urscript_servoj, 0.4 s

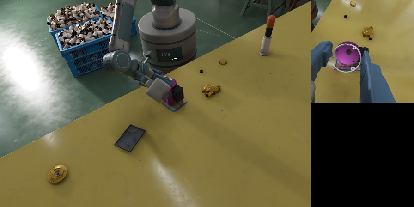R joints 15 50 77 34 86 31, 601 -6 134, -28 65 -71, 87 49 10, 66. Torso joints 109. Base. Camera 1356 32 781, -70 -10 -71, -1 99 -13
servoj([0.2536, 0.8765, 1.3374, 0.5912, 1.5021, 0.5441])
rq_move(67)
set_torso([0.109])
set_base([0.000, 0.000, 0.0000])

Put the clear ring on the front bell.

servoj([0.2335, 0.8528, 1.4113, 0.6080, 1.4406, 0.5382])
rq_move(84)
